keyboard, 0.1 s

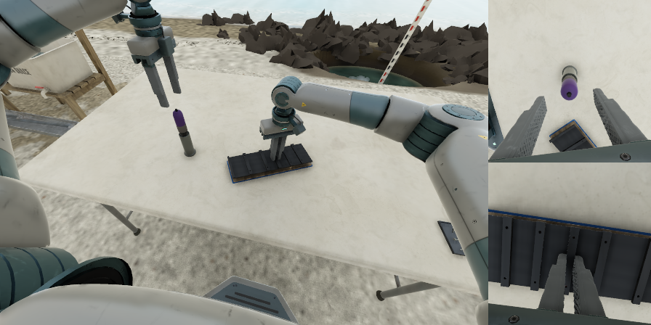R 119 530 473, 1 100 0, -97 0 -25, 11. L -227 313 528, 0 100 -1, 23 1 97, 70. Base. Head 14 50. Camera 1327, 0 77 64, 100 0 0

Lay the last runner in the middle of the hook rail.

R> d1 x11
